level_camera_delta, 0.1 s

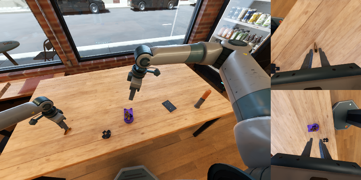R -22 454 384, -21 98 3, -14 0 -99, 29. L -508 709 301, -2 100 -8, -92 1 38, 27. Base. Camera 777, 0 73 69, 100 0 0

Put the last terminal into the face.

R500500500 L501514499500501500500 B500500500
